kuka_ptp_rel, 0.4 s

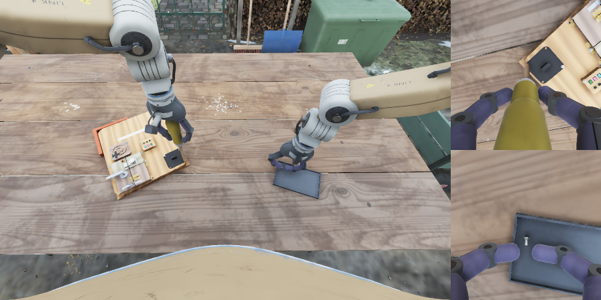R joints 91 24 -125 93 -48 -2 -97, 392 -196 17, 3 12 -99, -24 -96 -12, 12, tips 0 -14 130, 0 14 131. L joints 105 10 -112 86 -71 15 64, 421 140 155, -1 -1 -100, 18 98 -1, 26, tips 0 21 147, 0 -21 147. Torso joints 502. Base. Head 0 57. Camera 93 -1 598, 54 0 -84, 0 -100 0

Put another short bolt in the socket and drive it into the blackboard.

R: PTP_REL {A1 -0.01, A2 -0.02, A3 0.00, A4 -0.07, A5 0.00, A6 0.05, A7 -0.03}
R: GRIP(11.2)
L: PTP_REL {A1 -0.32, A2 -0.28, A3 -0.27, A4 -0.68, A5 0.06, A6 0.15, A7 -0.43}
L: GRIP(10.7)
L: SET_thumb({thumb_x 0.0, thumb_y 1.0, thumb_z 0.0})
